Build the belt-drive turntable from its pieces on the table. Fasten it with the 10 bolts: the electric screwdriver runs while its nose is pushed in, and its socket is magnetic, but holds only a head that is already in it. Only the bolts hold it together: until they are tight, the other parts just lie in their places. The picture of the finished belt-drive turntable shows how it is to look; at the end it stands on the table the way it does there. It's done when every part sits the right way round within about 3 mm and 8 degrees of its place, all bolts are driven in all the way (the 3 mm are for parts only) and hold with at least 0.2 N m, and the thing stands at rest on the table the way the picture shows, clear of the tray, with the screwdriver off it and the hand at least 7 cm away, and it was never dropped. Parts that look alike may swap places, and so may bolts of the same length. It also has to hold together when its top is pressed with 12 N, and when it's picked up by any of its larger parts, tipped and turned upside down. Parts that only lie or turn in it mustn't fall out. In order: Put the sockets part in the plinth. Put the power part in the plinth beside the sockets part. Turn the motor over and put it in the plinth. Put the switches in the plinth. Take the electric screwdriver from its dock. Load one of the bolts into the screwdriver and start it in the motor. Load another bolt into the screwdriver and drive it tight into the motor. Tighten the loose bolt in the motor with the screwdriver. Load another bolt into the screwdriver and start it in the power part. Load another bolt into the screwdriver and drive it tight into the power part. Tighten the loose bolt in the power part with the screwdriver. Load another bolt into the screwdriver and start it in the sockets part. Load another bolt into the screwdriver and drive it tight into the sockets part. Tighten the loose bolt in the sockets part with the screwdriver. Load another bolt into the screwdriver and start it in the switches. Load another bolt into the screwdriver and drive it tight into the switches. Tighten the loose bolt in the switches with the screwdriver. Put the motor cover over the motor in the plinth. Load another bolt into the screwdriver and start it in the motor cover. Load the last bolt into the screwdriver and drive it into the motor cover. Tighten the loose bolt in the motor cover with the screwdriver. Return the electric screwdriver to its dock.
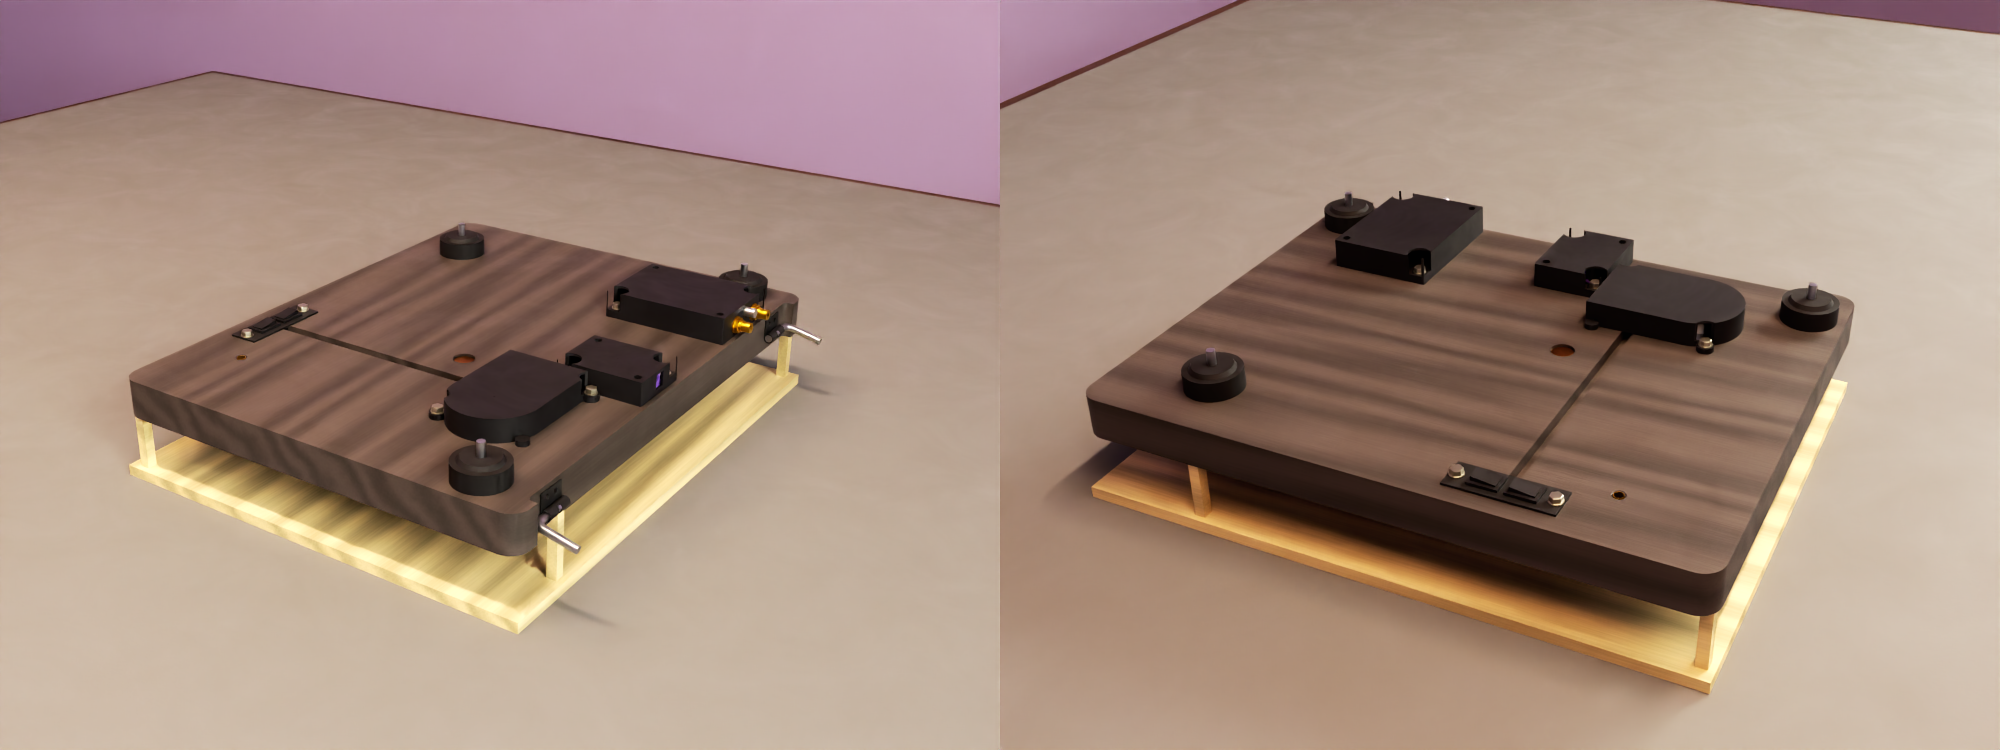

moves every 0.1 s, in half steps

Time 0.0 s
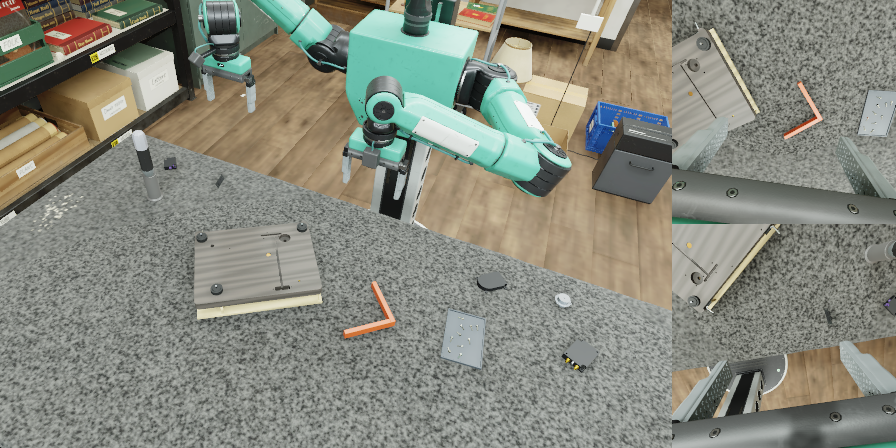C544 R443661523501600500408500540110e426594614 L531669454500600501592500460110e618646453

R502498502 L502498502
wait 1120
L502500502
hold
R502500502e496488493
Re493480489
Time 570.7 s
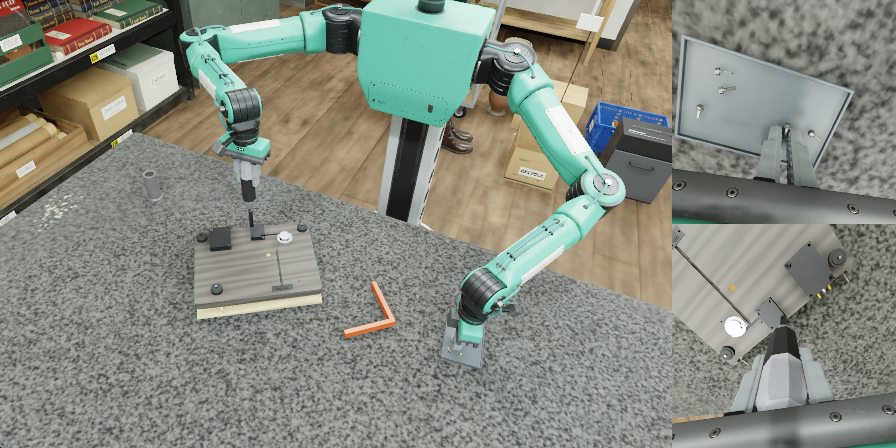C544 R457694486500600500405500532032e416646569 L589749407498600500484500401007e662670462

R500504502
hold
hold
R501506504
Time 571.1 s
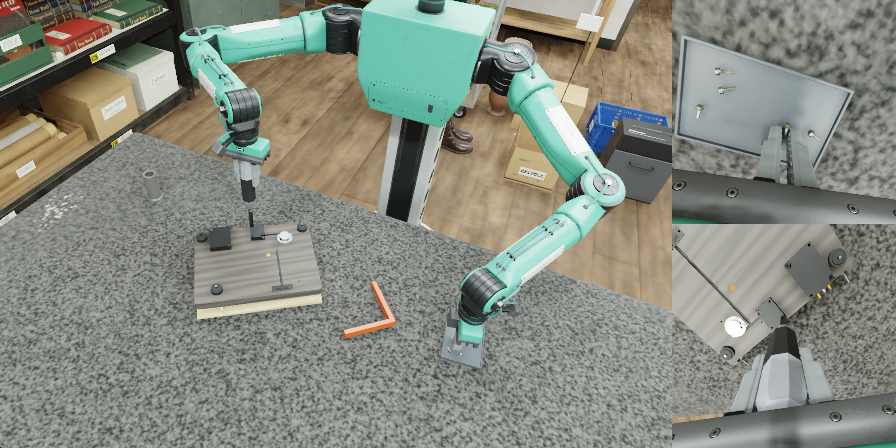C544 R457694486500600500405500532032e416646569 L589749406498600500484500401007e662670462

hold
R501504504
R500500502
R500496502
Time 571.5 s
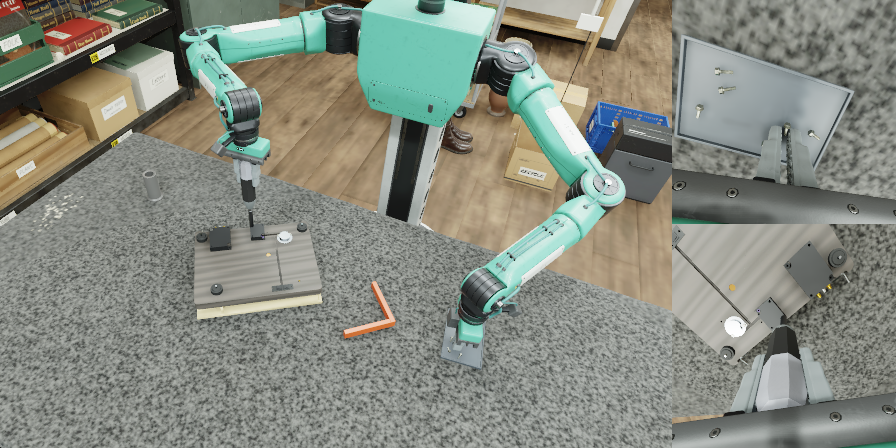C544 R457694486500600500405500532032e416646570 L589749406498600500484500401007e662670462

R500494502
hold
R500496502
hold
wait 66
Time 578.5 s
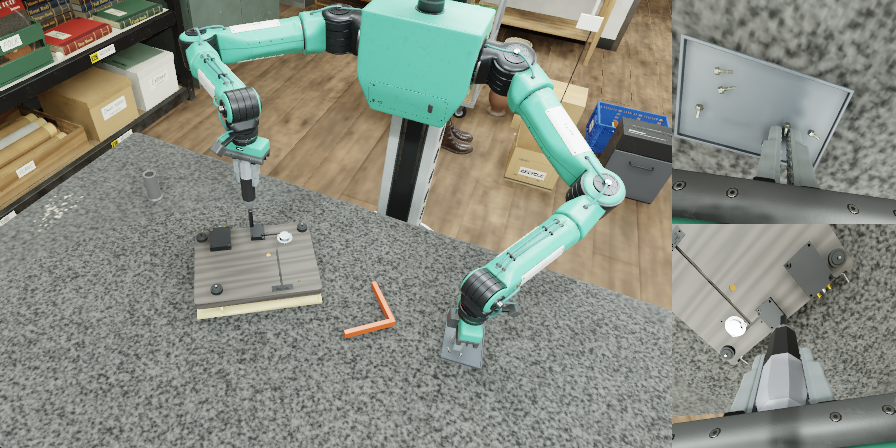C544 R457694486500600500405500532032e416646569 L589749406498600500484500401007e662670462

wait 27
L500498502500500500493
hold
hold
hold
hold
hold
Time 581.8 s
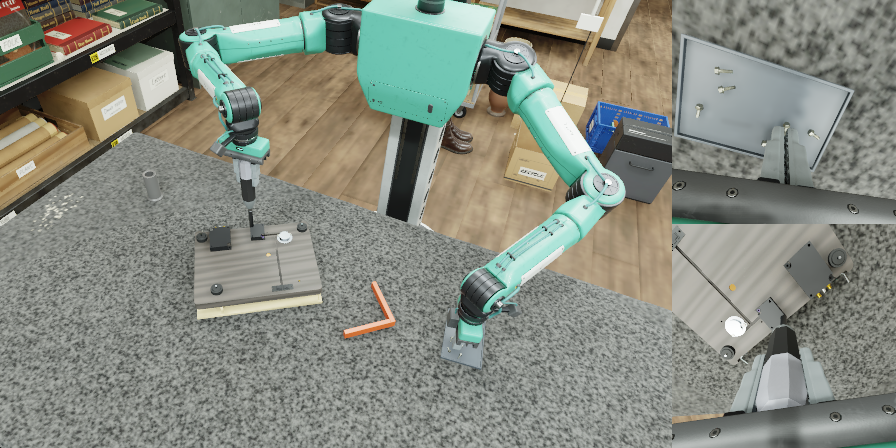C544 R457694486500600500405500532032e416646569 L589749406498600501484500401001e662670462

hold
hold
R501490504
R501476504
R509462502 L502490502
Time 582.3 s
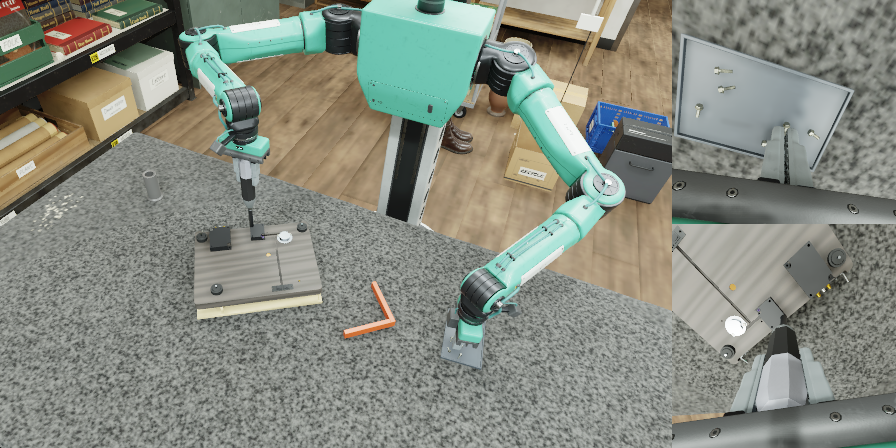C544 R456692486501600500405500532032e416645570 L589749406498600501484500401001e662670462

R524458499 L502476502
R550464495 L499456504500494502500
R580474490 L493436514503484505500
R601482485e526494433 L483436526509468512500
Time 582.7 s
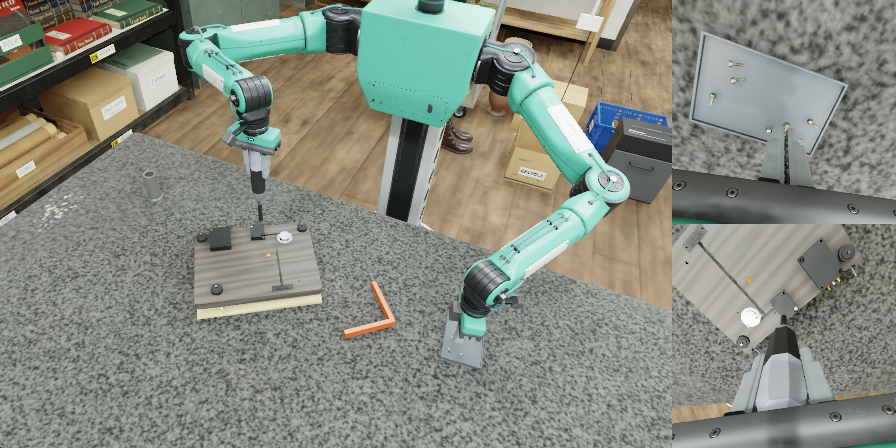C544 R466685485500600500405500532032e418643563 L588741407496600501489501401001e664667462

R609484483 L473460543515450519500e520498508
R611482481 L467482555522436524500
R609482483 L462490558526432525500
R608488486 L462492558530432524500
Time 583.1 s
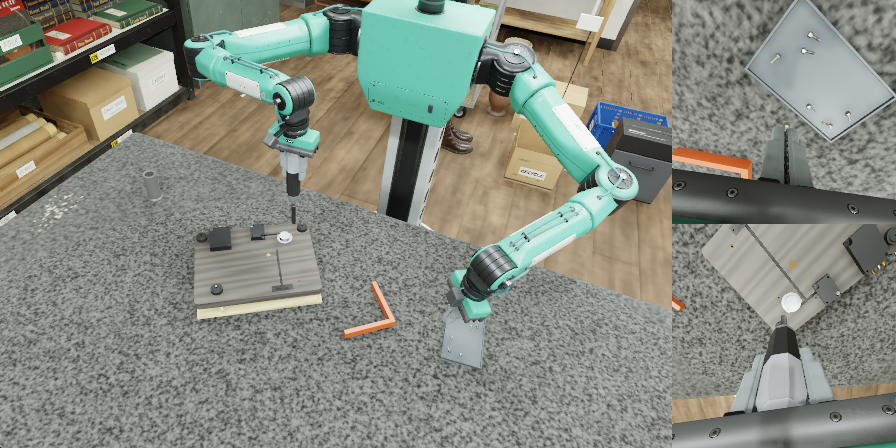C544 R486683481500600500405500532032e426642547 L583735416481598508524512404001e670668465

R606486486 L462490558534434521500
R608486486 L462490558537436520500
R609488483 L459490556539436518500
R609488483e570492427 L459488556543438517500e514514515
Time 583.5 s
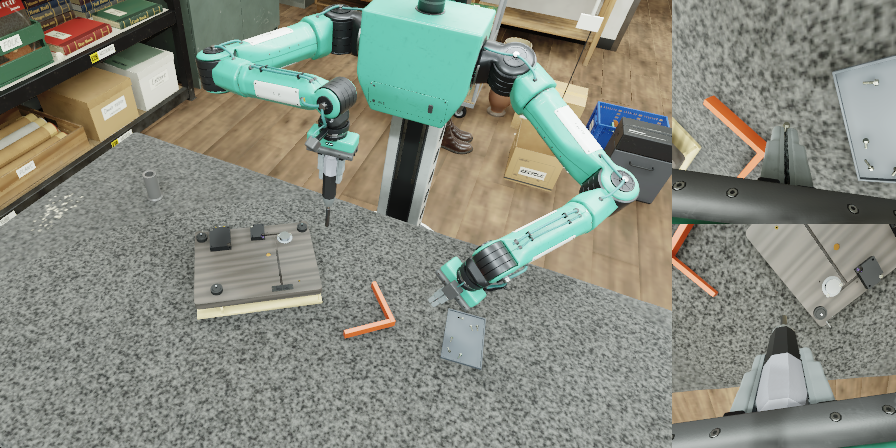C544 R508681478500600501405500532032e438641531 L575734427461590517561540431001e674673469

R608488486 L462488558547440516500
R598486488 L464490559550444513500
R584488491 L467490561552446513500
R562488494 L466488557554448512500
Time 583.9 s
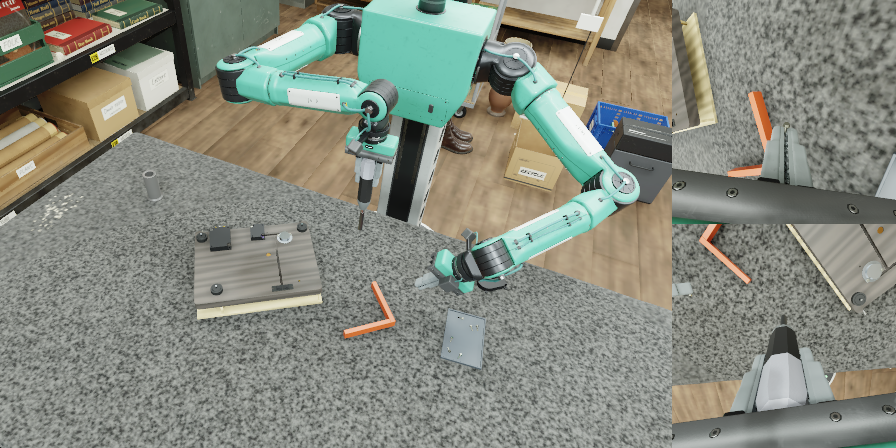C544 R530679474500600501405500532032e452639518 L567732439443578526576562479001e678676473

R544492496 L464490557558450510500
R529494500 L461488556561454509500
R518494500 L463488555563456508500
R511494502 L463488555565460506500e501522514
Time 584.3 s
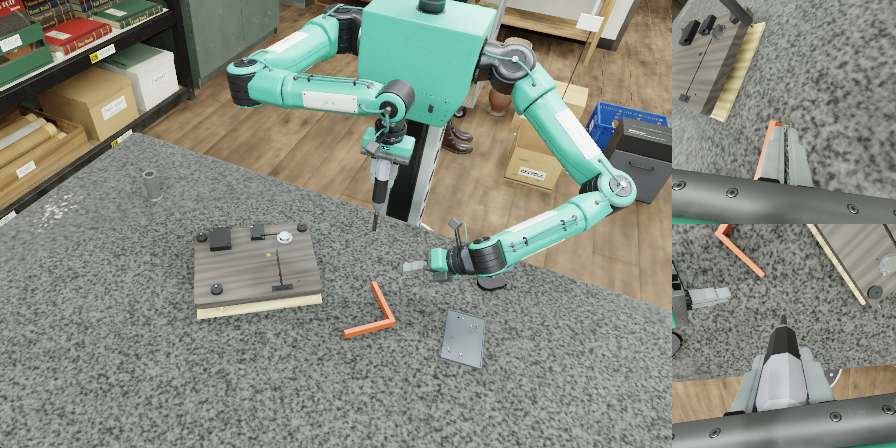C544 R540679473500600500405500532032e458639514 L558730452426559533567562540001e680681477

R507494503 L464488557567464505500
R505494503 L464488557569466505500
L466488557571470504500
L467488555566476503500
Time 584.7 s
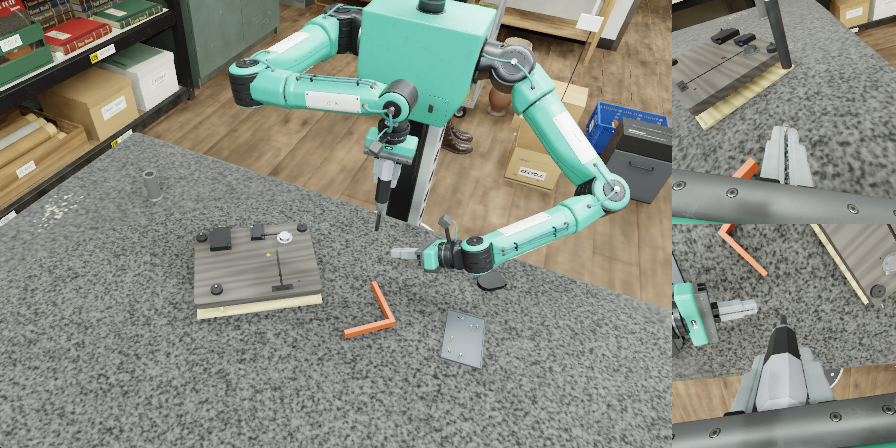C544 R541678473500600500405500532032e459639514 L551728463415538537550533580001e680686481

R499496504 L470490550560480503500
L471492544548486502500e490524509
Re500494500 L473492533533492501500
L475490524518496500500
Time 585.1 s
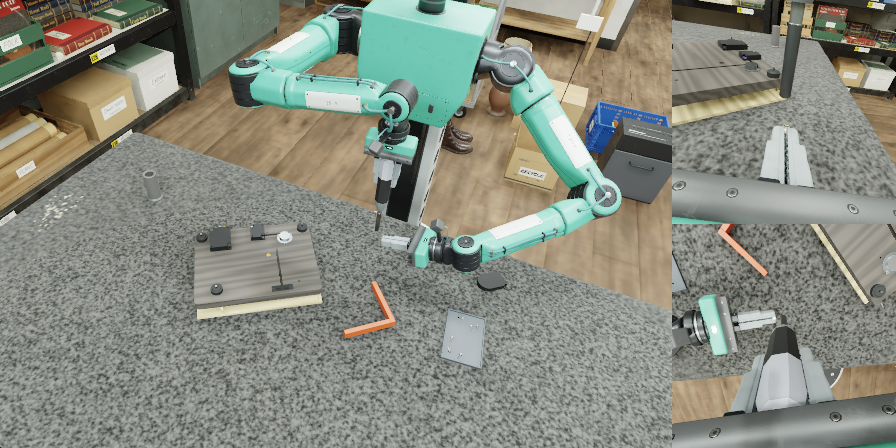C544 R541678473500600500405500532032e459639514 L545726472411523539541503591001e678691483

L479492517
L484496512
L489496507
L495496505
